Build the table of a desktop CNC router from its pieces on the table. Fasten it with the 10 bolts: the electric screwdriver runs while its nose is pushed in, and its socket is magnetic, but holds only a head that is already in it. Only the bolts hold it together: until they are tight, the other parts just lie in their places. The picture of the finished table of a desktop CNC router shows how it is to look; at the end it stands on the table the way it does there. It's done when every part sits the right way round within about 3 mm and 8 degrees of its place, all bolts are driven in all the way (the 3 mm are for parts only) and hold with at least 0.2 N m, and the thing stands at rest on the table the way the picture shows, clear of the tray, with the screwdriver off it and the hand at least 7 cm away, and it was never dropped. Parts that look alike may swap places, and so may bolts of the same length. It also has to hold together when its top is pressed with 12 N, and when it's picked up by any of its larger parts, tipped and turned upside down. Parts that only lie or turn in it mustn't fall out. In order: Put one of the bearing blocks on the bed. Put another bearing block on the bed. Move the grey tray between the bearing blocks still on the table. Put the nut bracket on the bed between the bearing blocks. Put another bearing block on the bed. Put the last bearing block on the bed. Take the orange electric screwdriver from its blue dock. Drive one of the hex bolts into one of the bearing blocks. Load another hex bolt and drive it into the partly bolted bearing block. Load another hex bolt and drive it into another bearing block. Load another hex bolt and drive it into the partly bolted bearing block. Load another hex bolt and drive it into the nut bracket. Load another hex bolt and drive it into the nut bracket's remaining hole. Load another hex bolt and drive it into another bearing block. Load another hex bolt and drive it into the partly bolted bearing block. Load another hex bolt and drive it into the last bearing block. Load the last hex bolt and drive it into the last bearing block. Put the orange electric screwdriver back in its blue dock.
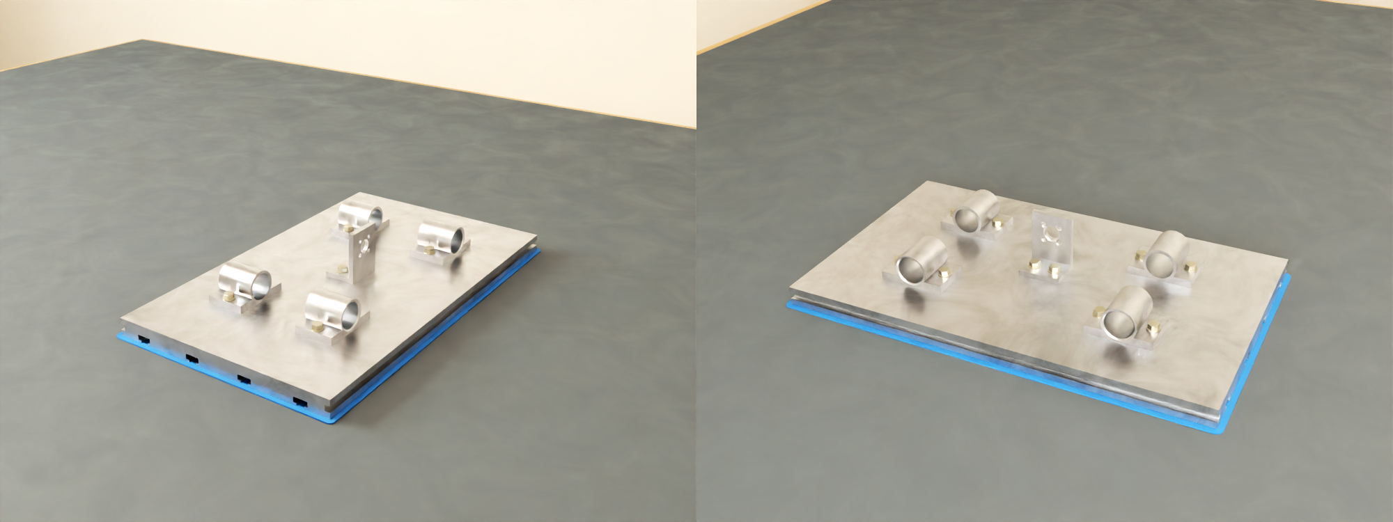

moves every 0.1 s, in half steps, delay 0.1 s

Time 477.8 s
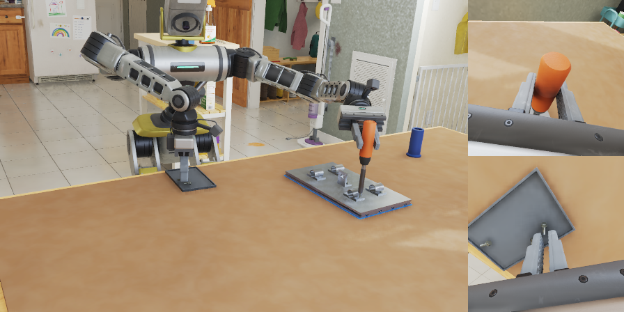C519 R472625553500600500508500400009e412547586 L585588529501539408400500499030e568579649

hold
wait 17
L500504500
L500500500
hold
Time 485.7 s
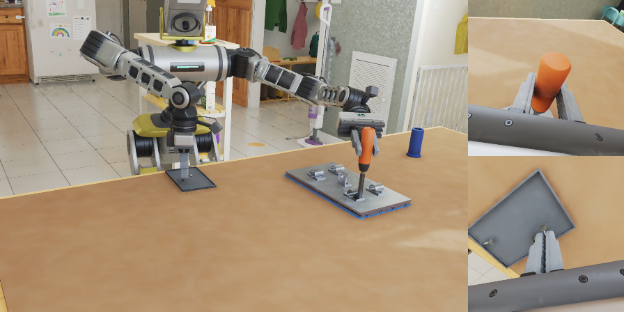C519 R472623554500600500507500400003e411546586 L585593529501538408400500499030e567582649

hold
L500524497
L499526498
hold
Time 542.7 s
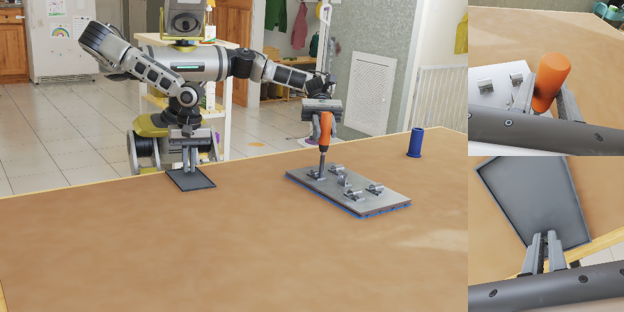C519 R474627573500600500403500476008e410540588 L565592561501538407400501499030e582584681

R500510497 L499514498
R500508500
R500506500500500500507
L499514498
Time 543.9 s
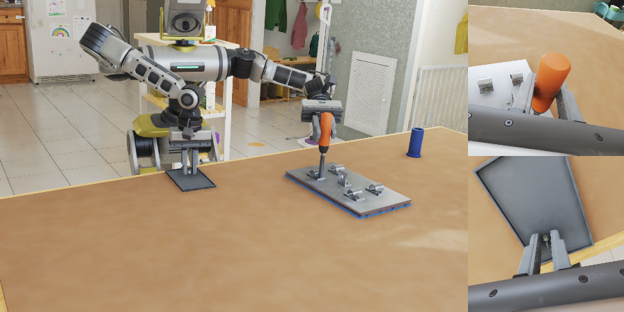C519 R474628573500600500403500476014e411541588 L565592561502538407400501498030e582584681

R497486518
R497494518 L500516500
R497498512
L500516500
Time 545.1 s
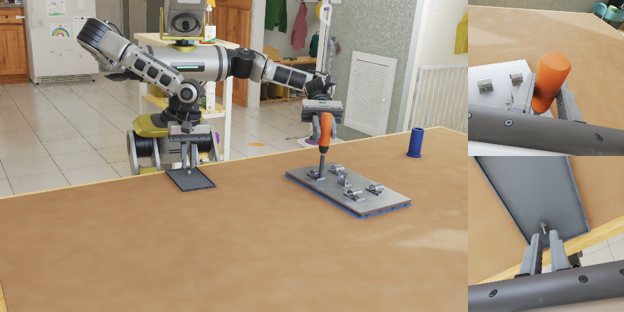C519 R473625577500600500403500476012e409539589 L565593561501537407400500499030e582584682

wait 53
R502502499501500502500 L500512500
R502504499507502502500 L500506500
R502508499510502503500 L499496498
R500510497511502501500 L499480498
R502512499510502503500 L490462500
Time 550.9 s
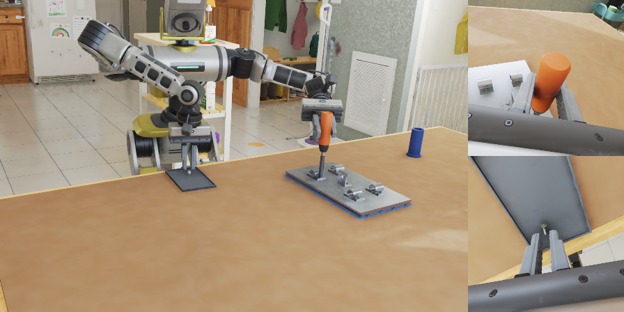C519 R473626577499600504403500477012e410540588 L565592561501538407400500499030e582584681

R497508500 L477440503e501476489
R500506500 L458444505
R500506500 L437452507
R500506500500500500488 L417460508
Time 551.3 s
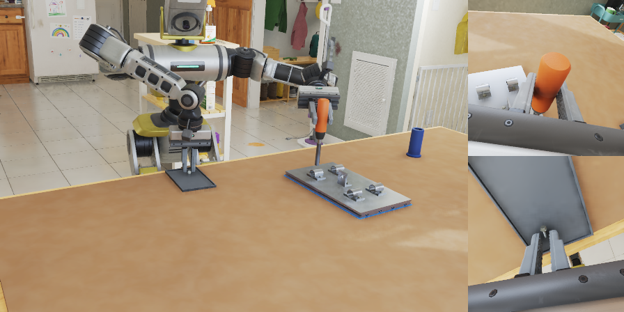C519 R473628577498600508403500477012e411542587 L561582562501539408400500499030e582580678

L404468508
L398478510
L399486511e480498447
L403494511
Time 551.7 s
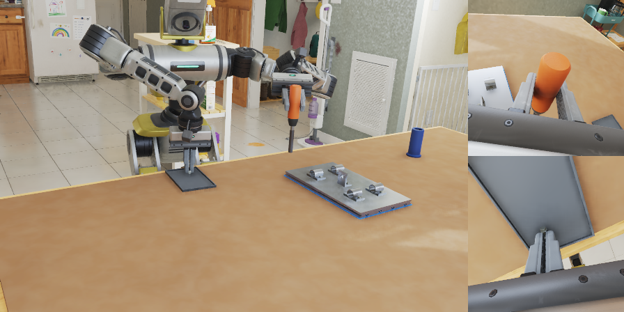C519 R473628577498600508403500477003e411542587 L540575564501539408400500499030e579580669

L411500507
R500500500 L428502506
R498496501 L450502504
R498488501 L473502501
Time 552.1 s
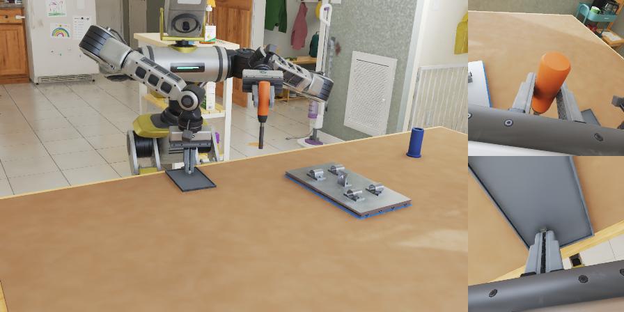C519 R473628576498600508403500477003e411543587 L522574566502539408400501499030e573581657

R500478500
R500476500 L498500501
R500482500
R500490500
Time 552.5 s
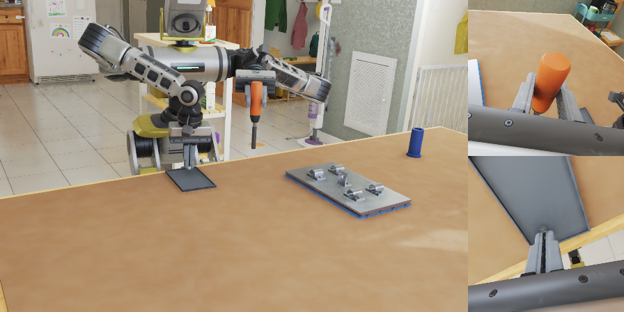C519 R473624577498600508403500477003e410541588 L518575566501539408400501499030e572581655

R500496500
hold
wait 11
R503500500500496497500 L500500500500498500500
R510500500501492492500 L500498500500492500500
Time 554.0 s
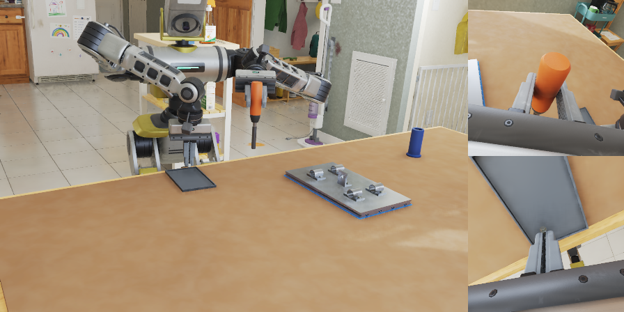C519 R473623577498600508403500477003e409541588 L518575566501539408400501499030e572581655

R519500498499486483500 L502498499500482500500
R527502496497478474500 L504500499500474500500
R536500494497470467500 L506500501500468500500
R542500495496466463500 L504498502498466501500
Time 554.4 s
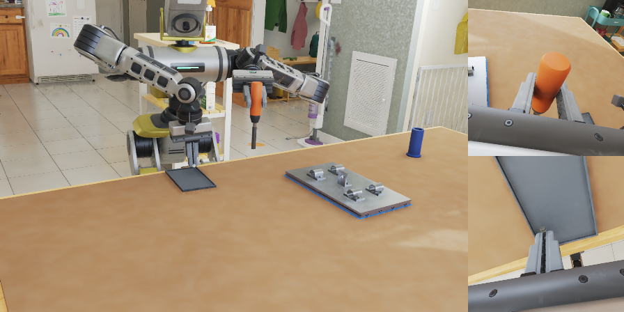C519 R477623576509599508406511467003e406543587 L519575566513539409401501487030e569581651

R545498495492464458500 L503498500498472501500e472488468
R543498493489464458500 L501498502500482500500
R542498489486466457500 L501498502500490500500
R542496489483468457500
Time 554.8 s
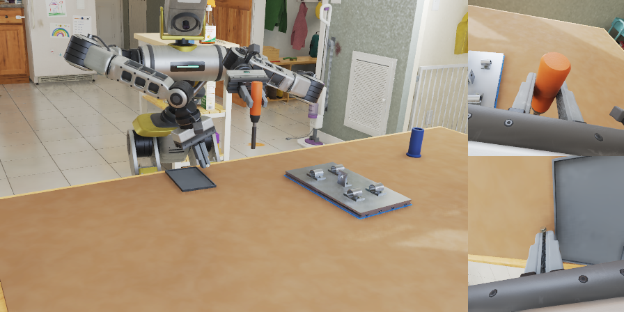C519 R487623575536593509426534442003e400550585 L519574566531538413406500467030e563579644

R544492491479468458500
R543492493478470459500
R543494493476472457500
R542494492475474459500
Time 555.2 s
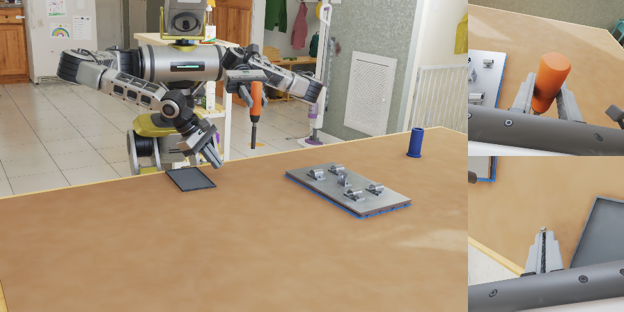C519 R496622573561578509455543422003e394560584 L519574566532538413406500465030e562579643

R541494493472476458500
R541492493469478458500
R538490493466480458500
R537486496465482459500
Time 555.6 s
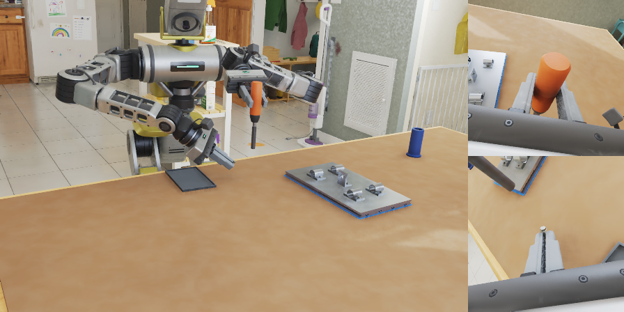C519 R506620571582557508484535408003e392574584 L519574566532538413406500465030e562579643

R537484496466486461500
R537482496467488462500
R532482498472492468500
R526482500480496478500
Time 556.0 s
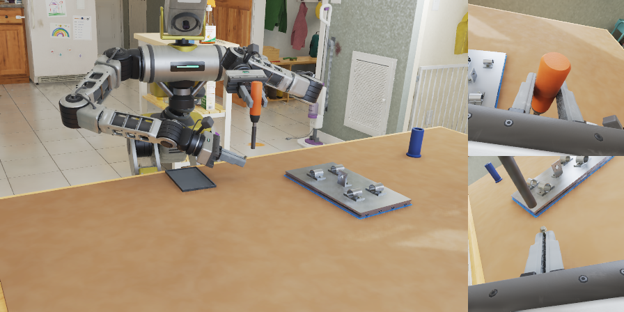C519 R514617570594532506503512401003e393592588 L519574566532538413406500465030e562579643

R518484501487498487500
R511490501493498495500
R507496502
R504498502499500498500
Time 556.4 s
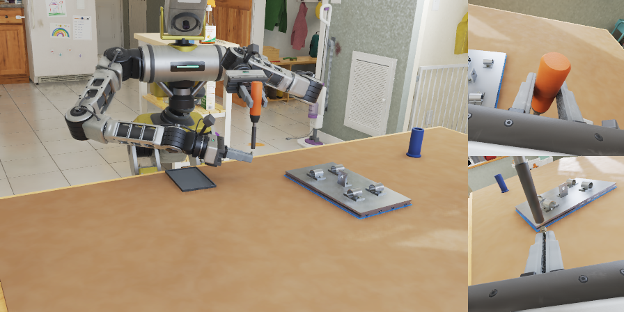C519 R518614570597522506506501400003e396599590 L519574566532538413406500465030e562579643

hold
hold
hold
hold
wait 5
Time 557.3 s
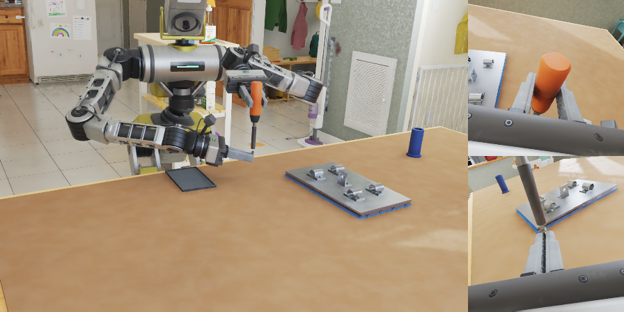C519 R518613570597522506506500400003e396599590 L519574566532538413406500465030e562579643

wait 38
R499494498501508502500
R497488500500516503500
R497484500
R499488498
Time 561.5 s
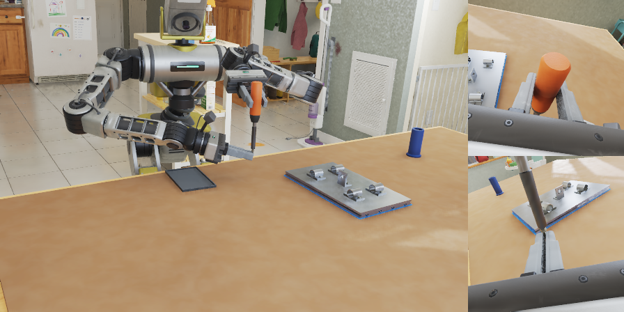C519 R518612570597523499499500400003e395594588 L519574566532538413406500465030e562579643

R502492499500494500500
R500492500500490500500
R500492500502488499500
R502494499500486497500
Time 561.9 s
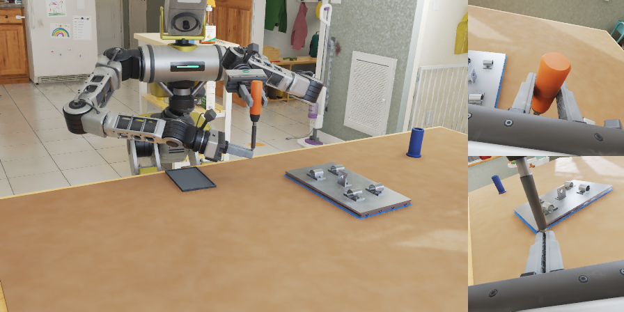C519 R518611570597524504504501400003e395594588 L519574566532538413406500465030e562579643

R503496500499486498500
R501496502499488498500
R498498501500492500500
hold
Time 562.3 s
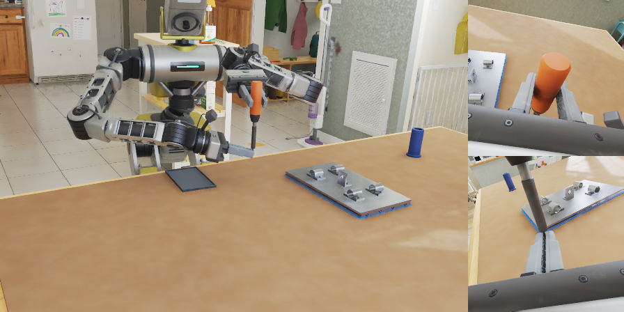C519 R518610570596523513513500401003e398598589 L519574566532538413406500465030e562579643

hold
hold
R500498500
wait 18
R500498500502500499514
R500498500502500499511
hold
